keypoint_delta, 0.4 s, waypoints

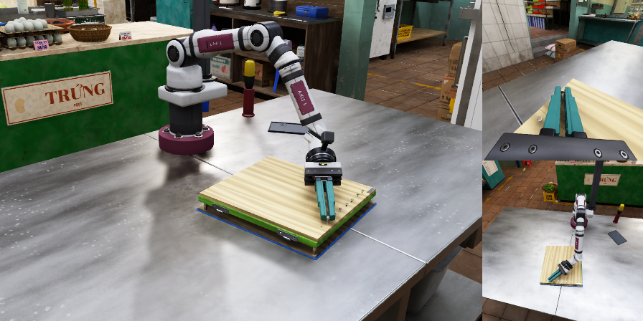R 192 498 881, -3 34 -94, -100 4 4, 6. Camera 559, 1 40 92, 100 -2 0

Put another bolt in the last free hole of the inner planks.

R500501500515499499485501500
